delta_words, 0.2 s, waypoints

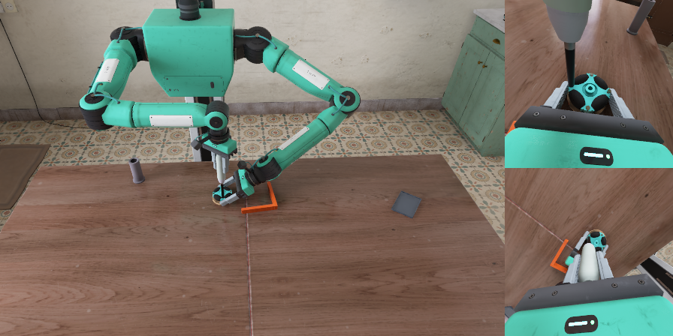R -111 810 945, -1 100 -1, -82 0 58, 30. L -117 973 975, -84 52 -14, -16 0 99, 77. Base. Camera 989, 0 65 76, 100 0 0

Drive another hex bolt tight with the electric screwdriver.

R down 7 tipaway 0 close 10 L right 1 down 4 away 1 tipaway 0 close 15 B500500500
